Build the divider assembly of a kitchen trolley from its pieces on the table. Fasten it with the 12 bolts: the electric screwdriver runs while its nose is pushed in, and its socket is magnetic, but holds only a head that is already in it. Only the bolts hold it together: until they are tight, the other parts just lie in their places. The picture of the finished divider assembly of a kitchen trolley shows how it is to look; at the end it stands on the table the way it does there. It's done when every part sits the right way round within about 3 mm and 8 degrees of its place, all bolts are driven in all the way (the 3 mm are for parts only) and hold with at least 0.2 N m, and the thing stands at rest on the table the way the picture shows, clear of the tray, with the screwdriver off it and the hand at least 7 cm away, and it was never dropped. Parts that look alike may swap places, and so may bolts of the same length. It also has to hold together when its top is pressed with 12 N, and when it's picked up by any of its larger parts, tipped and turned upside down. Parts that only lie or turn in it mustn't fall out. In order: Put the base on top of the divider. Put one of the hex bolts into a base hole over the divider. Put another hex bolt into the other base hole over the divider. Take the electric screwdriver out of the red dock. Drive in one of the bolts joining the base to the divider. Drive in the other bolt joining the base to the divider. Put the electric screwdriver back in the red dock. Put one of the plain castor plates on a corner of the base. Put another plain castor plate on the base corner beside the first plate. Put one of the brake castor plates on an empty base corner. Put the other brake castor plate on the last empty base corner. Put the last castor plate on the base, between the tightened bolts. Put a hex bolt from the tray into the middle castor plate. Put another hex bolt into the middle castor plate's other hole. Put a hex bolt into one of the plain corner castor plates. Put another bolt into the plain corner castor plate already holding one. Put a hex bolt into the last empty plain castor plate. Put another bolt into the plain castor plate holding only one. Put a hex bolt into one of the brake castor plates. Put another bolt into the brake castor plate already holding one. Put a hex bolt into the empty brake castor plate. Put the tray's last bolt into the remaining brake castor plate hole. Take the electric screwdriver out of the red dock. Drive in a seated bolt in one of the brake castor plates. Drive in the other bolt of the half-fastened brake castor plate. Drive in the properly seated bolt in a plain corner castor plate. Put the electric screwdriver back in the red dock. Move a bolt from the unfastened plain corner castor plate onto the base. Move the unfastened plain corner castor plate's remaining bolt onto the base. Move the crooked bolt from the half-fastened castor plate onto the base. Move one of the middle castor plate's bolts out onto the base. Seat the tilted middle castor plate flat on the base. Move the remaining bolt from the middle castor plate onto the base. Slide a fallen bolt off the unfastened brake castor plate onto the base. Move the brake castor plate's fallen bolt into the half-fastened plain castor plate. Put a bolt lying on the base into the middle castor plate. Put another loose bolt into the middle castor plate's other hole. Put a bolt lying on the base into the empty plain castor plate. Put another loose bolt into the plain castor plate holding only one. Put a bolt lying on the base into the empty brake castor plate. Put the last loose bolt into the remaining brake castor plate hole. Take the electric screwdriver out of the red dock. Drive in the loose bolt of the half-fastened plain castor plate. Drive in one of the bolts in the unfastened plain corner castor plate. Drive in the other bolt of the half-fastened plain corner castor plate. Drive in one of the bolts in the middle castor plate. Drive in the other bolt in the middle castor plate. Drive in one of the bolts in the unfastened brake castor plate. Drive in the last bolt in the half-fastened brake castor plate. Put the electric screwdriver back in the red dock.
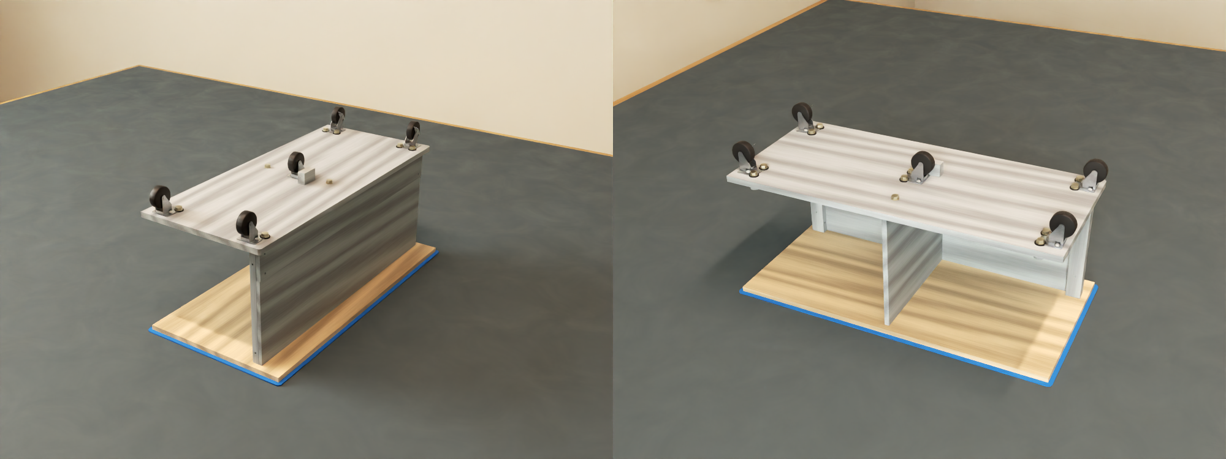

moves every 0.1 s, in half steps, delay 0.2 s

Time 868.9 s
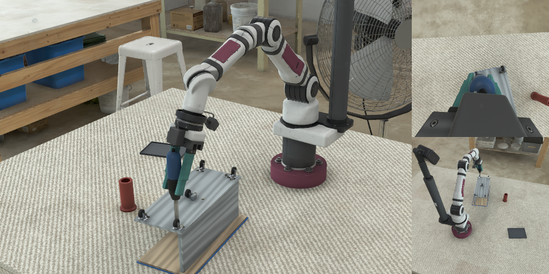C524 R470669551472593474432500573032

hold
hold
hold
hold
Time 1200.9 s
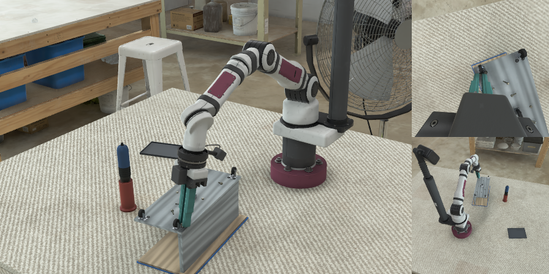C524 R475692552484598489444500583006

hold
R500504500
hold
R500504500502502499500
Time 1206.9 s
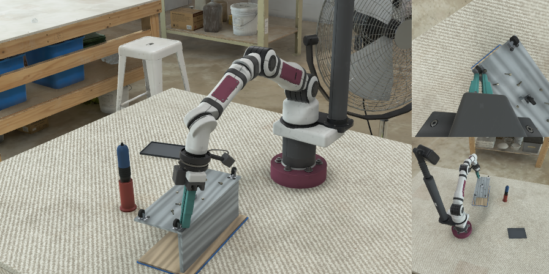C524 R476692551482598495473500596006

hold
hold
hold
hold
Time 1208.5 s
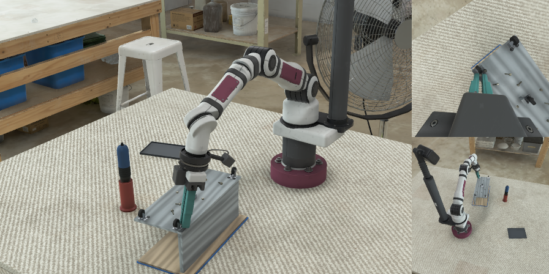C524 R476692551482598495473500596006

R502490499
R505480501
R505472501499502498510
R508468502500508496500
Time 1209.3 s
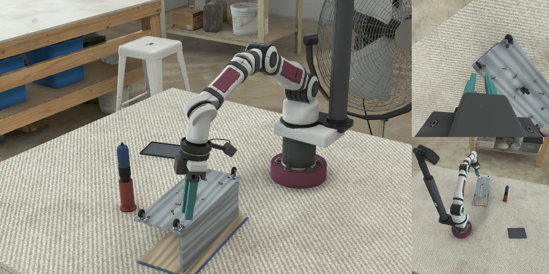C524 R478685552485599495479501598020

R518498503492548463500
R520502507491546457500
R519504510488542451500
R517504513484536449500
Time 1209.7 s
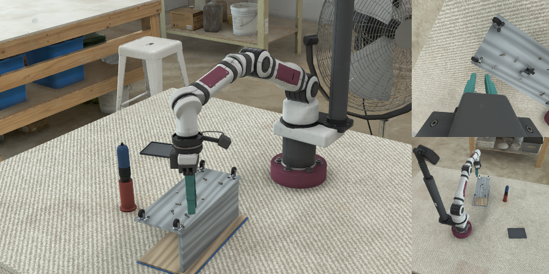C524 R481683553505600493512507599020

R513506518481530447500
R509508520475524445500
R506508522471522445500
R500506521469522446500
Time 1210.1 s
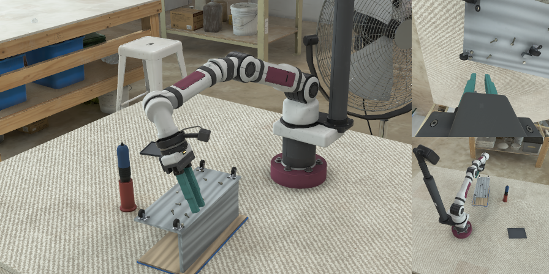C524 R485684556537590478541506591020

R492502518468526449500
R480500518470530455500
R472500519472534463500
R469502518478536474500
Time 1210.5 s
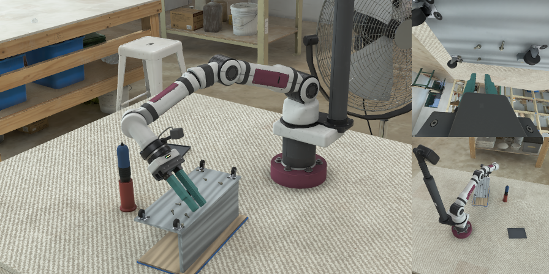C524 R485685560561563452558505581020

R470502515487532482500
R476504511497524490500
R484506509500516496500
R494502506502508499500
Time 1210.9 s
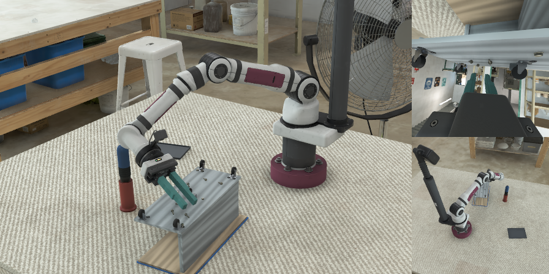C524 R479686563558540429577502564020

hold
hold
hold
hold
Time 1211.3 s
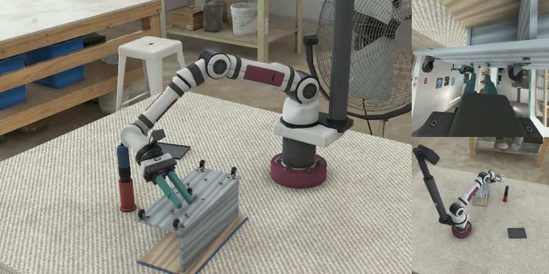C524 R477686565553539425582500558020

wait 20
R499502498
R500506496
R501512495500500500494
R500516493
R500518493
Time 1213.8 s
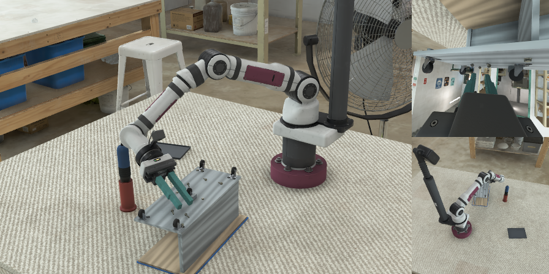C524 R477687564553540425582500558020

R500516493500502500504
R501512495
R501508497500500500500
hold
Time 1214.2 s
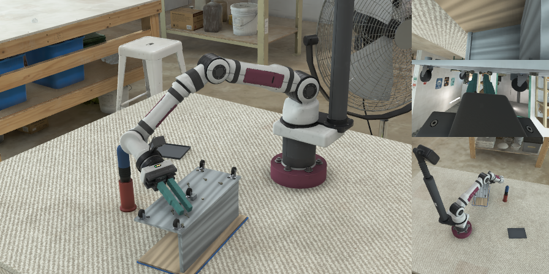C524 R477690563553540425582500558013

hold
R501502502500500500495
hold
R500502500500500500497
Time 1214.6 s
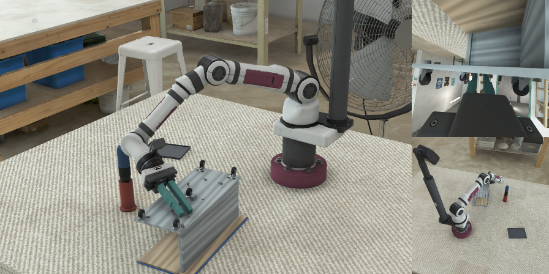C524 R478691562553539425582500558013

hold
hold
hold
hold
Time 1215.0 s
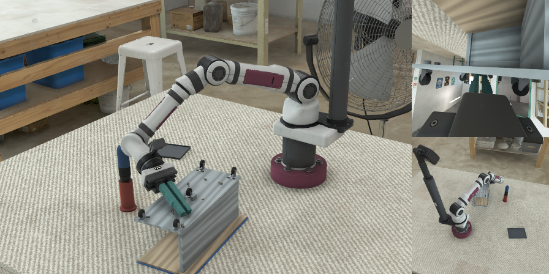C524 R478691563553539425582500558006

hold
hold
hold
hold
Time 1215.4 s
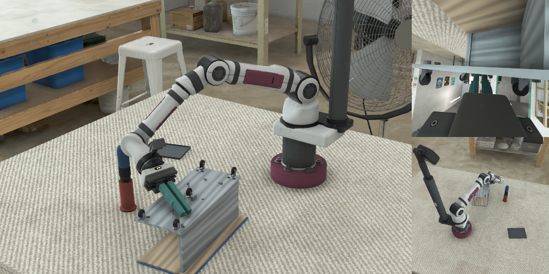C524 R478691563553539425582500558006

hold
hold
hold
hold
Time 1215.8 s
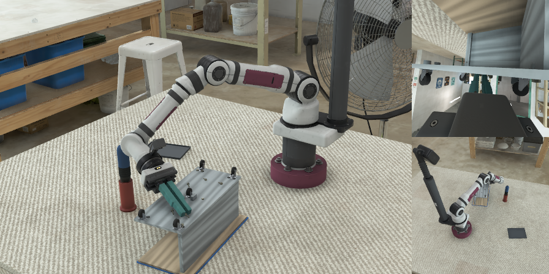C524 R478691563553539425582500558006

hold
hold
hold
hold
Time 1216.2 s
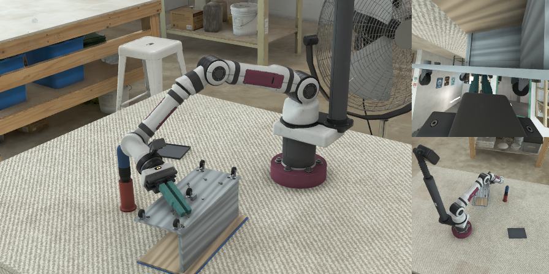C524 R478691563553539425582500558006

hold
hold
hold
hold
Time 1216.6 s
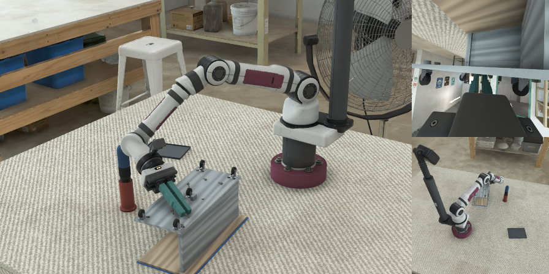C524 R478691563553539425582500558006

hold
hold
hold
hold
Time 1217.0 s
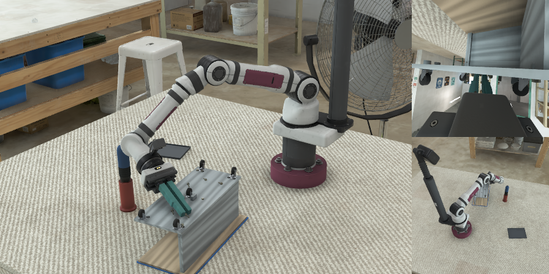C524 R478691563553539425582500558006

hold
R500496500
R500490500501500502500
R501480502500498504500
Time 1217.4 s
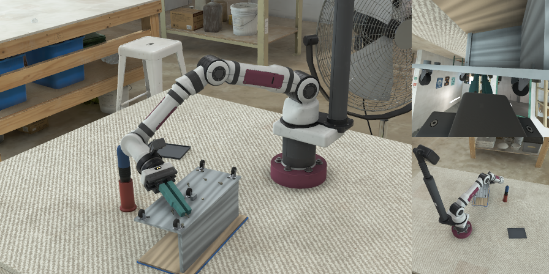C524 R478691563553539425582500558006

R502474503500496507500
R508474509500490516500
R511476515501482525500
R513484523501474538500
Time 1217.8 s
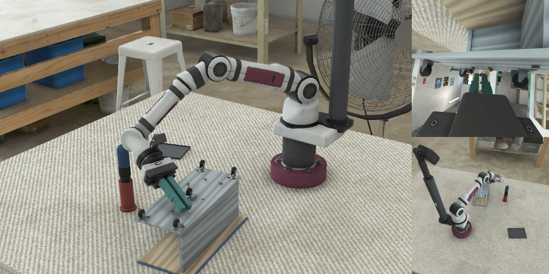C524 R478687563553541425581503559006

R513490530500468548500
R515494533501462555500
R513496534502460556500
R513496534503458554500
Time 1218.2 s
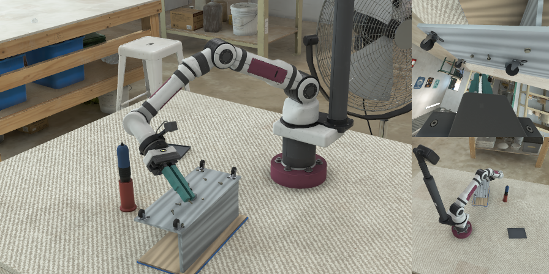C524 R480684568552554434567523571006

R512496532503456554500
R509496532503454554500
R509496532504452551500
R506496531507452549500
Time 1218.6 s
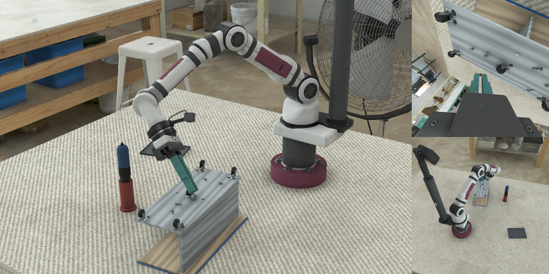C524 R482683575543574448530542586006

R505496529509450548500
R504496528508450546500
R502496527510448545500
R501496525512448544500
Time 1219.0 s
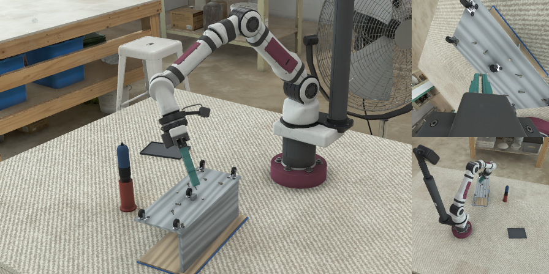C524 R483682581528589463482542589006

R500498523511448542500
R499500519510446538500
R497504515510448533500
R497512511509456527500
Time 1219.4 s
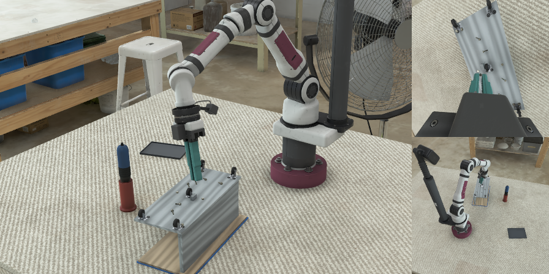C524 R483681586509597476439524576006

R499520505508466521500
R498526501505478513500
R497528499503490505500
R499522498501496502500
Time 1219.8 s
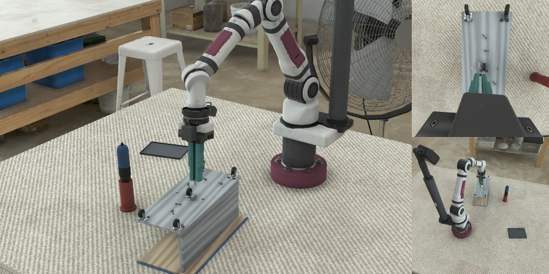C524 R483683588495598482415505552006

R499514498
R499508498
hold
R500500500
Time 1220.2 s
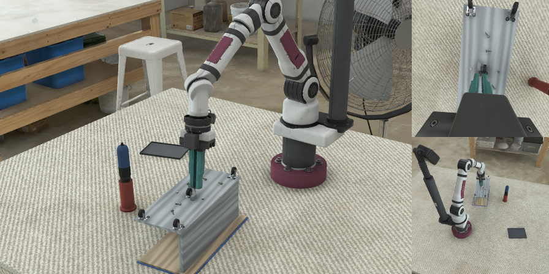C524 R482688588493598483412502547006

hold
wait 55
R499504498
R499506498
R499506498
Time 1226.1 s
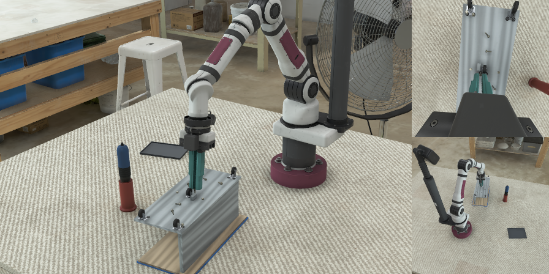C524 R482688588493598483412502547006

R500506500
R500508500
hold
R500504500
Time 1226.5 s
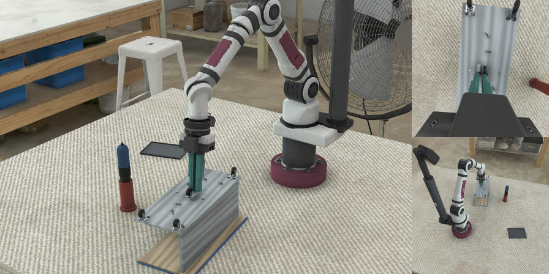C524 R482690587493598483412502547006

hold
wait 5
R502500499
R502502499500502500500
R502502499
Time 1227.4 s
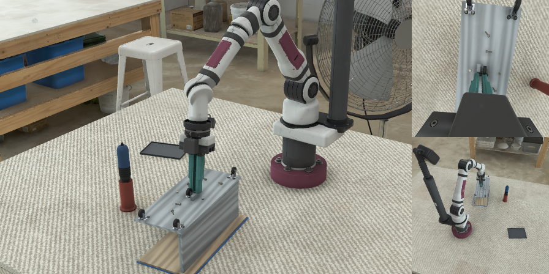C524 R482691587493598483412502547006

R502502499
R500504500
R500504500
R500504500
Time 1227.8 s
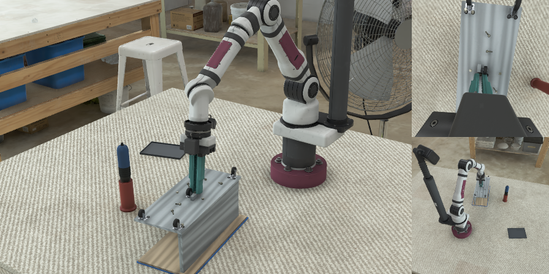C524 R482691587493598483412502548006

R500504500
hold
hold
hold
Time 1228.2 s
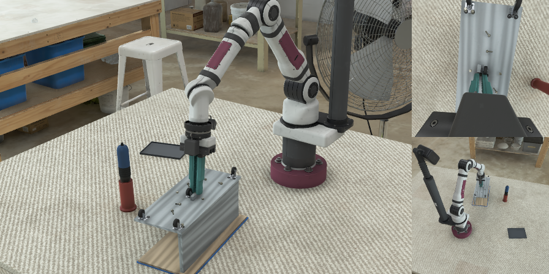C524 R482691587493598483412502548006

hold
hold
hold
hold
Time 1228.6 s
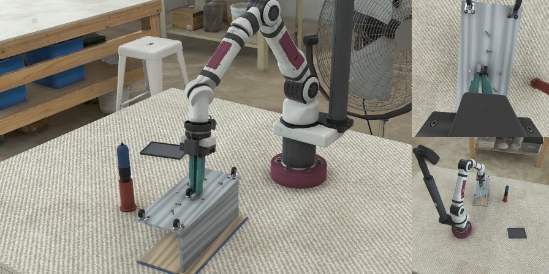C524 R482691587493598483412502548006

hold
hold
hold
hold
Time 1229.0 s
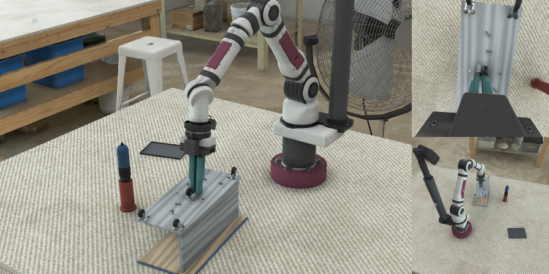C524 R482691587493598483412502548006

R498504501500504500500
R498504501500510500500
R498504501500516500500
R500504500500518500500
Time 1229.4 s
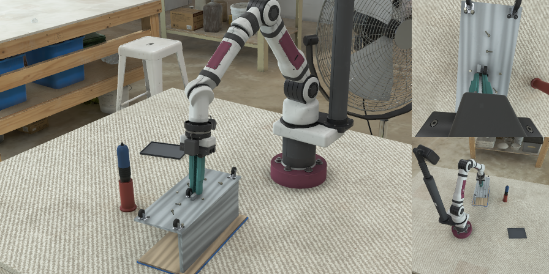C524 R482691587493598483413502549006

R500504500500518500500
R501504502502520499500
R501504502502520499500
R502504499500516500500
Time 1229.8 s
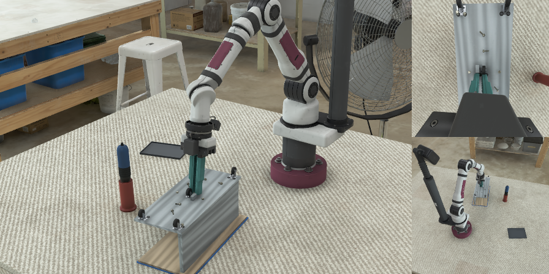C524 R482691587490598483420502559006

R502504499500508500500
hold
hold
hold
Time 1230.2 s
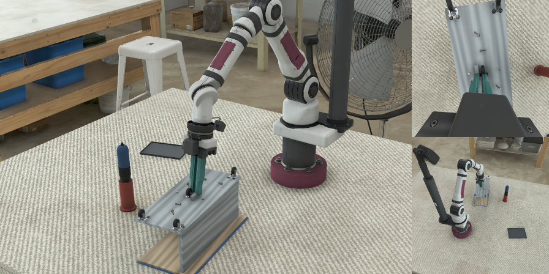C524 R482691587488598485426502568006

hold
hold
hold
R500504500500492500500
